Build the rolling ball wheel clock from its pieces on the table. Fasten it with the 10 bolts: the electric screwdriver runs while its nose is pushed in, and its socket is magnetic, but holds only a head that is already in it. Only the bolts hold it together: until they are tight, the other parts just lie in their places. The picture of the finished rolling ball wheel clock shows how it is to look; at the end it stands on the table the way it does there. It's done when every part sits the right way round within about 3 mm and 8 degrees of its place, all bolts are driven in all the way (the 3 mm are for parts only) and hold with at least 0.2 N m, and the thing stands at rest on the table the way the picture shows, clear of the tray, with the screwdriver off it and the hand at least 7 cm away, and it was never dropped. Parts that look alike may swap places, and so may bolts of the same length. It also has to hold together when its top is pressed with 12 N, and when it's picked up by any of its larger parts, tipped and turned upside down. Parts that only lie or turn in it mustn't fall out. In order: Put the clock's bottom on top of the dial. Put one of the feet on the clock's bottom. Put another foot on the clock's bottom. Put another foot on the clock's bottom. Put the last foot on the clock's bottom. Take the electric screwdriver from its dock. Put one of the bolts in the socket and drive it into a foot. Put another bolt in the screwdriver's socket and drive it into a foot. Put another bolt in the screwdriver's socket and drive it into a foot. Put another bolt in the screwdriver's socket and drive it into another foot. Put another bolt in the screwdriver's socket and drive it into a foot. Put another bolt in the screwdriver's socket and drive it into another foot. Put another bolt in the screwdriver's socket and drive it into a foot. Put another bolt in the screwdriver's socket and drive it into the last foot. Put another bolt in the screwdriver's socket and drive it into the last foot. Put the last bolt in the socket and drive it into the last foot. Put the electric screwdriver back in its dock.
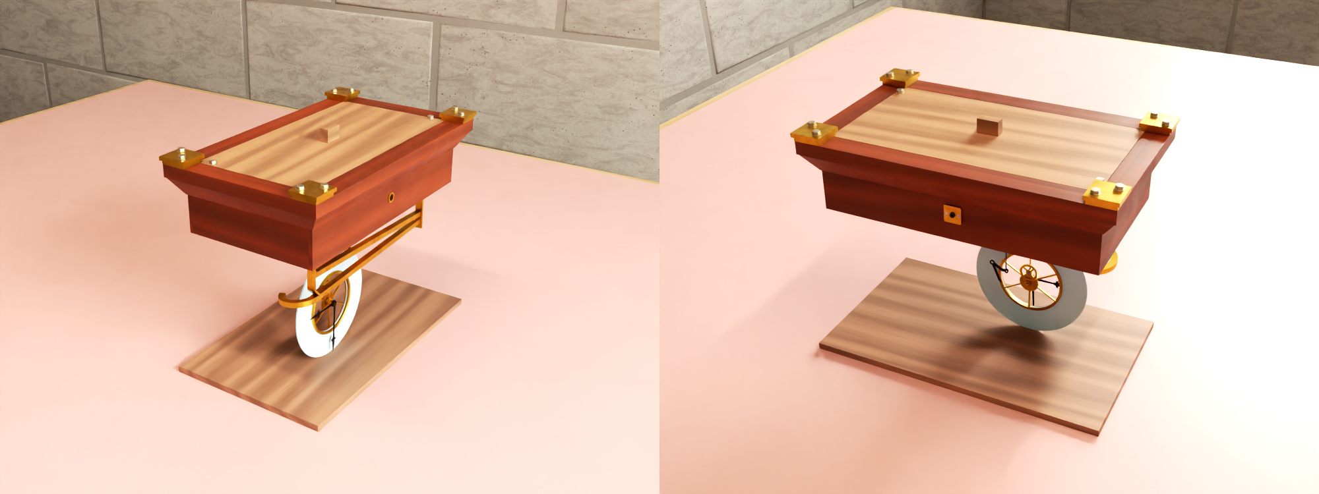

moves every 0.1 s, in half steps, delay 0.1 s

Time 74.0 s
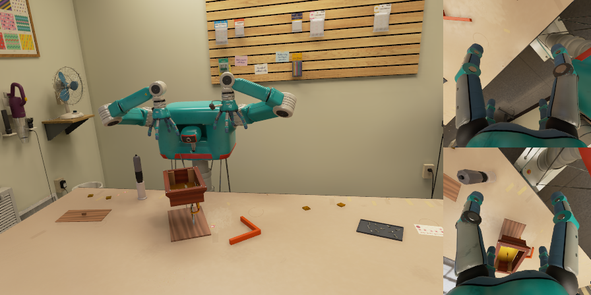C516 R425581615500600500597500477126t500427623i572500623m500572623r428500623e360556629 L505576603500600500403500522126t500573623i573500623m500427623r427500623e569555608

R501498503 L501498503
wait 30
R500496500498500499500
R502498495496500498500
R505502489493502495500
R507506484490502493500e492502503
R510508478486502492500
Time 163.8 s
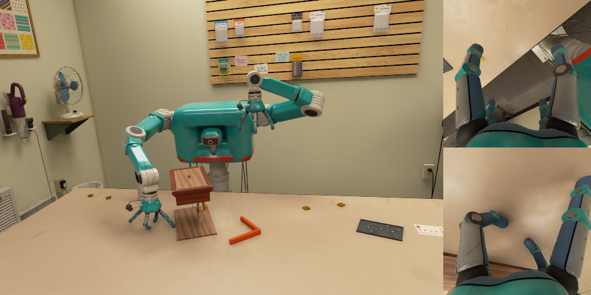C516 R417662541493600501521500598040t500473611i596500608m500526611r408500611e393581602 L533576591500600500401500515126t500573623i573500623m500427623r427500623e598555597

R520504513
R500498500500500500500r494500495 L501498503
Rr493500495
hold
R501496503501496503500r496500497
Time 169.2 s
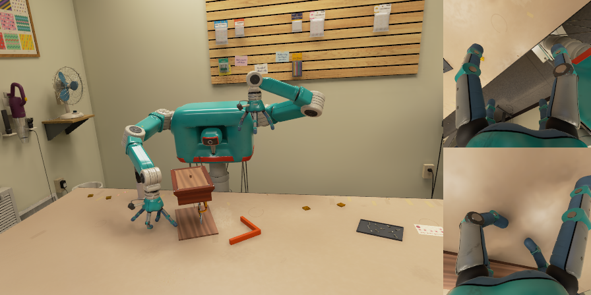C516 R420661542494600500523501597040t500473611i596500608m500526611r404500609e393580602 L533576591500600500401500515126t500573623i573500623m500427623r427500623e598555597

R518500508r493500492
R508498506r495500494
R508496506r497500495
R508496506r497500496 L501496503
R511496505r501500500
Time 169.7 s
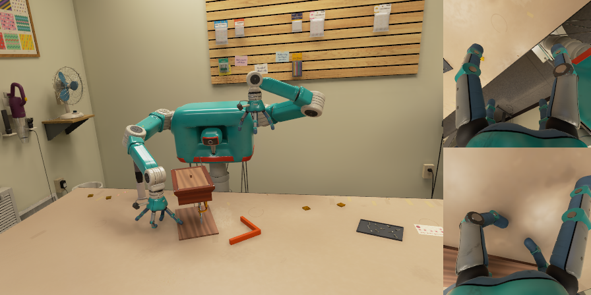C516 R424661544494600501521501598040t500473611i596500608m500526611r399500604e394580602 L533576591500600500401500515126t500573623i573500623m500427623r427500623e598555597

R509496504r501500502
R507496505r502500502
R505498504
R503498503r504500503
hold
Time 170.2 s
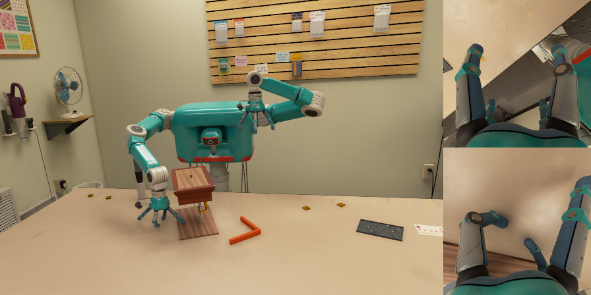C516 R425661545494600501521501598040t500473611i596500608m500526611r401500606e394580602 L533576591500600500401500515126t500573623i573500623m500427623r427500623e598555597

Rr503500503
Rr502500502
hold
Rr504500503
hold
Rr504500504
Rr502500502
Rr503500503
Rr505500504
Rr505500505
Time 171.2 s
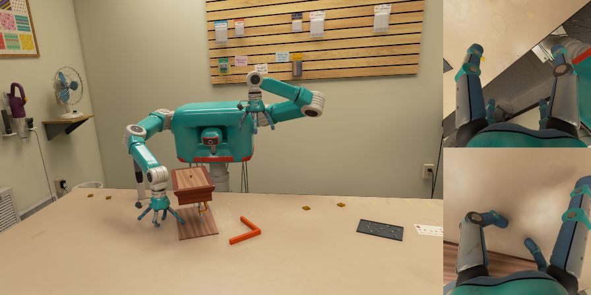C516 R426661545494600501521501598040t500473611i596500608m500526611r402500607e394580602 L533576591500600500401500515126t500573623i573500623m500427623r427500623e598555597

hold
Rr505500505
hold
Rr506500505
Rr506500505
hold
hold
hold
Rr506500505
hold
hold
hold
Rr507500506
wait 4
Rr507500506
hold
hold
hold
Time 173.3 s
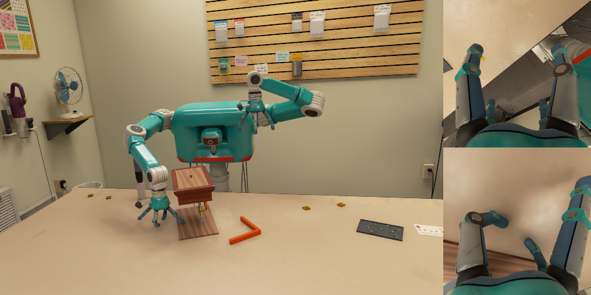C516 R426661545495600500521501598040t500473611i596500608m500526611r403500608e394580602 L533576591500600500401500515126t500573623i573500623m500427623r427500623e598555597

hold
hold
hold
Rr506500505
hold
hold
Rr507500505
hold
hold
Rr508500506
Rr506500505
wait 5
Rr506500506
hold
Rr508500507
Rr507500506
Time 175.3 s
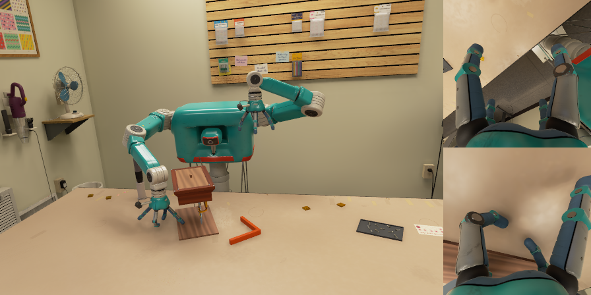C516 R426661545495600500521501598040t500473611i596500608m500526611r404500609e394580602 L533576591500600500401500515126t500573623i573500623m500427623r427500623e598555597

Rr506500505
hold
hold
hold
Rr506500505
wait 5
Rr506500504
hold
hold
Rr507500506
Rr507500505
hold
Rr507500506
Rr506500505
Rr507500506
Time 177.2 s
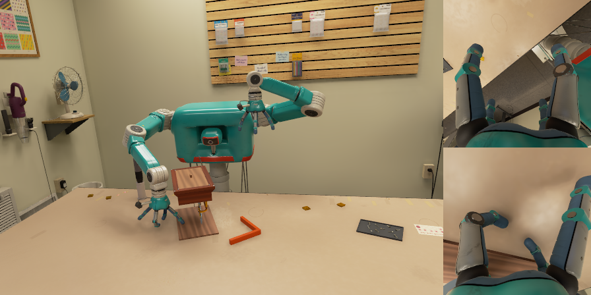C516 R426661545495600500521501598040t500473611i596500608m500526611r404500608e394580602 L533576591500600500401500515126t500573623i573500623m500427623r427500623e598555597

hold
hold
Rr507500506
hold
hold
Rr506500505
hold
hold
Rr505500505
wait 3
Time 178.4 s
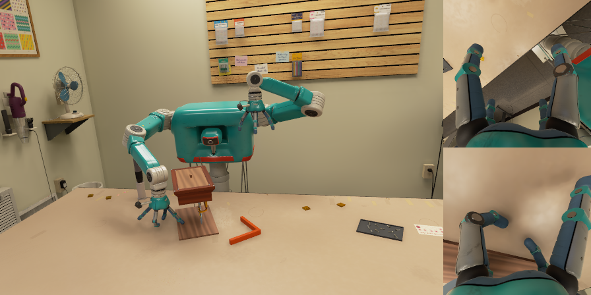C516 R426661545495600500521501598040t500473611i596500608m500526611r405500609e393580602 L533576591500600500401500515126t500573623i573500623m500427623r427500623e598555597

Rr503500503
R499498502
R497496503
R493492501r502500502
R487490499r504500503
R479486497r502500501
R471482496r501500501
R461478500r499500499
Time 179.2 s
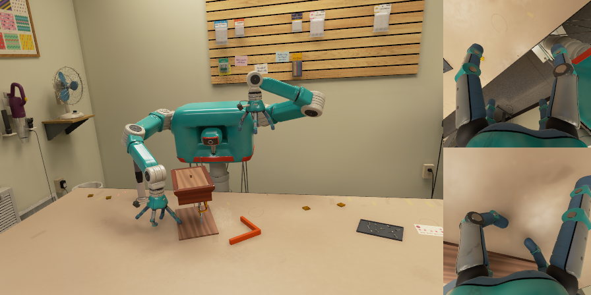C516 R422659544494600501521501598040t500473611i596500608m500526611r408500612e391578602 L533576591500600500401500515126t500573623i573500623m500427623r427500623e598555597

R456474507500496500500r497500498
R450470513499494497500r498500498
R449468521500492496500r497500497
R444464528500492496500
R443460530500490496500r497500497
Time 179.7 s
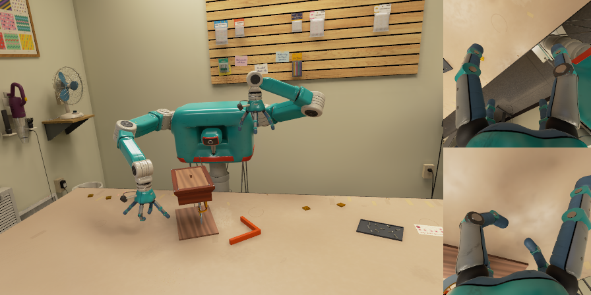C516 R408652547496600500516500599040t500473611i596500608m500526611r406500611e377572608 L533576591500600500401500515126t500573623i573500623m500427623r427500623e598555597

R445460530500490496500
R449464532501490498500
R453466527501492498500
R462468522501494498500
R473476517501496498500
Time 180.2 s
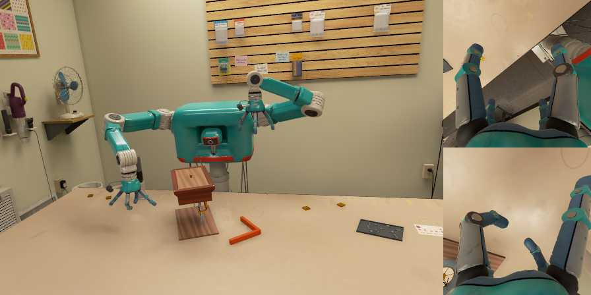C516 R394643554499600500508500600040t500473611i596500608m500526611r406500611e364565617 L533576591500600500401500515126t500573623i573500623m500427623r427500623e598555597

R484482511501496498500
R493490506
hold
hold
hold
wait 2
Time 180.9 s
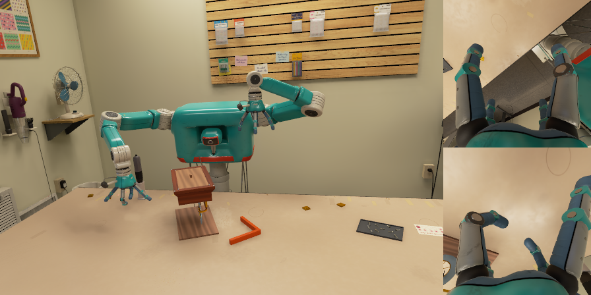C516 R391640556500600500505500600040t500473611i596500608m500526611r406500611e362564619 L533576591500600500401500515126t500573623i573500623m500427623r427500623e598555597

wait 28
Rm500501500r498500498
Rt500495505i497500503m500506505r501500501
Rt500483511i489500508m500520512r508500506
Rt500467513i481500512m500531513r516500510
Rt500465508i480500512m500537508r519500511
Rt500470501i485500508m500526502
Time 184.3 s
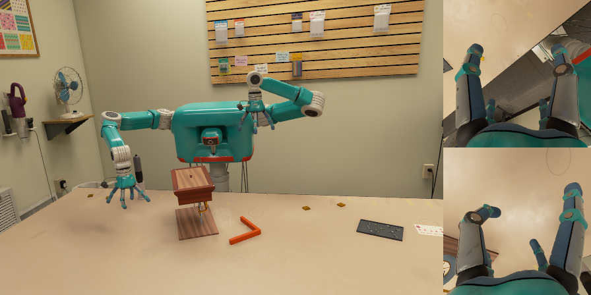C516 R391640556500600500505500600097t500444625i581500619m500555625r419500620e362564619 L533576591500600500401500515126t500573623i573500623m500427623r427500623e598555597

Ri492500504m500518498
hold
hold
Rr501500500
hold
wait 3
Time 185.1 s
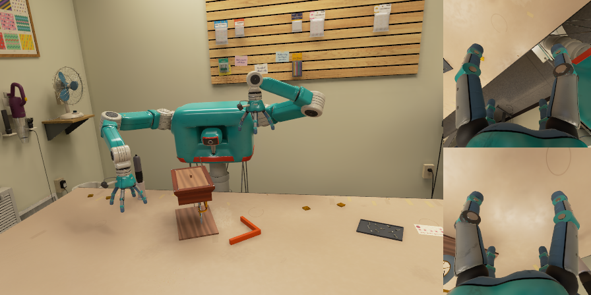C516 R391640556500600500505500600126t500427623i573500623m500572623r428500623e362564619 L533576591500600500401500515126t500573623i573500623m500427623r427500623e598555597

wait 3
Rt500504500i496500500m500496500r503500500
R496496509t500512500i488500500m500488500r512500500
R487498519t500512500i488500500m500488500
R474498534t500510500i489500500m500489500r511500500
R461498548500502500500t500507500i489500500m500489500r510500500
R448500562t500505500i488500500m500489500r511500500
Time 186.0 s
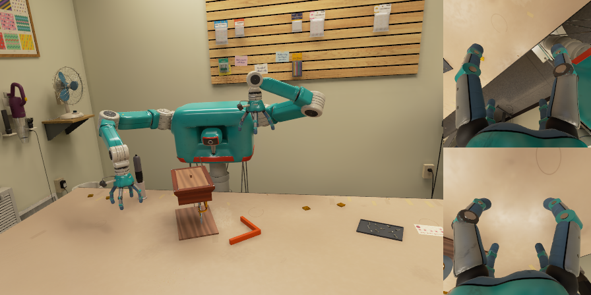C516 R385641563500600500506500600102t500442623i558500623m500557623r442500624e357563625 L533576591500600500401500515126t500573623i573500623m500427623r427500623e598555597

R442502573t500505500i489500500m500489500r511500500
R439500574t500505500i489500500m500489500r511500500
R439498574500502500500t500507500i488500500m500489500r511500500e461482573
R440500572t500508500i488500500m500488500r511500500
R441502570t500509500i488500500m500488500r512500500
